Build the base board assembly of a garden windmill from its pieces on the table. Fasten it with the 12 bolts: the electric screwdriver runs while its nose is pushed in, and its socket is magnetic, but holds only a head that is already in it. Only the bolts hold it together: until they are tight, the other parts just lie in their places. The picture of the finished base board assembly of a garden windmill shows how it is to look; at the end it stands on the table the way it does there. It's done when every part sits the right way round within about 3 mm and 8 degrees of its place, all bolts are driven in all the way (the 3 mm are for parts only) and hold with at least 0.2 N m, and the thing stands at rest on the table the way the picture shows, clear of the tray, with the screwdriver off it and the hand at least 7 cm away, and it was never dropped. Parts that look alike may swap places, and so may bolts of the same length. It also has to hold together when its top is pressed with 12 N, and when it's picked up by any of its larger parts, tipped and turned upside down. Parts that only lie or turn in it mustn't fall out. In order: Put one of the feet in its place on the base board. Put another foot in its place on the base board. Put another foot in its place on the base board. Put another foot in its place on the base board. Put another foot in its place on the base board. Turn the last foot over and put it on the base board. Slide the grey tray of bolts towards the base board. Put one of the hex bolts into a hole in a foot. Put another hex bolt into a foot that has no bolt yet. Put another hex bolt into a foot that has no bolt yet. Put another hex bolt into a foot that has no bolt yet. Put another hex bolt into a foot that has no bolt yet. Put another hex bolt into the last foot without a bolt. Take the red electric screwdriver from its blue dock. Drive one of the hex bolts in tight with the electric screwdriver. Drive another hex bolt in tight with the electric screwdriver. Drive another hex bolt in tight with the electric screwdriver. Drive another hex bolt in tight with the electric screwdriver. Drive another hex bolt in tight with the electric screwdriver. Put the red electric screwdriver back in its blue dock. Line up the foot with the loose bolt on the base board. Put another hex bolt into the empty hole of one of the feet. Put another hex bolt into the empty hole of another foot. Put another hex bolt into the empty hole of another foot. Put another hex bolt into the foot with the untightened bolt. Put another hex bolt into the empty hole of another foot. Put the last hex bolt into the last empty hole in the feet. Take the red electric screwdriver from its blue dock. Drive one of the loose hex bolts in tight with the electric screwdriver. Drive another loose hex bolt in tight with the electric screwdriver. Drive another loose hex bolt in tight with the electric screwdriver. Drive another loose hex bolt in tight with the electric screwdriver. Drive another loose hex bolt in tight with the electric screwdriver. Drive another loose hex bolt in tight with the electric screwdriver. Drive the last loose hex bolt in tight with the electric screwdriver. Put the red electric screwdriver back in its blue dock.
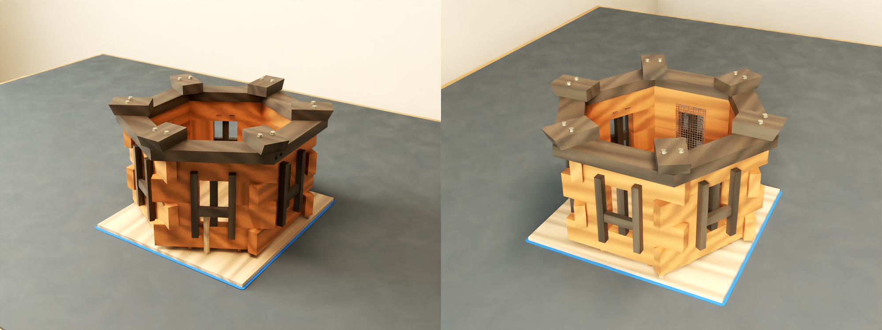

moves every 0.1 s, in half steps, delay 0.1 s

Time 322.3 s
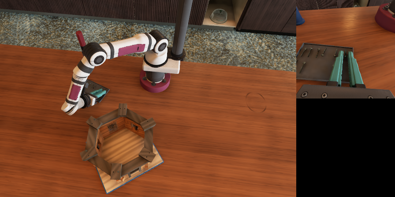C558 R439735405539559571588499452012

hold
hold
hold
hold
hold
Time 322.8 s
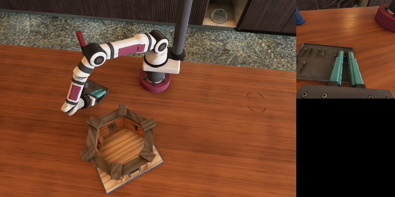C558 R439735405539558571588499452012

hold
hold
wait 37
R500498500
R499482499496500501500
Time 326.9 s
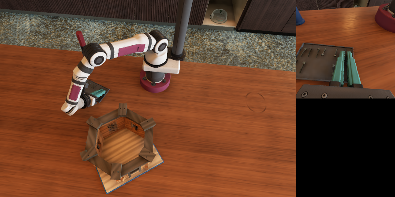C558 R439735405539558571588499452006

R502460493491500505500
R505438479484502509500
R509424462478502511500
R513418448474500513500
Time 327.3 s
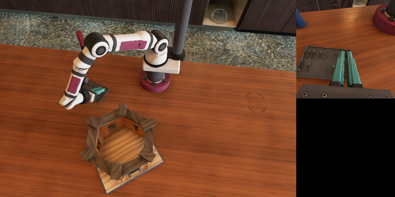C558 R440725401536567565588500452006

R516418440474500513500
R520420432472502511500
R523426426472502511500
R527430422472500514500
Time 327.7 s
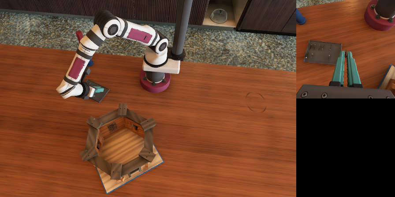C558 R443706386527583549588499453006

R533436420472500514500
R536440414471500512500
R538446413472502511500
R541450410471502512500
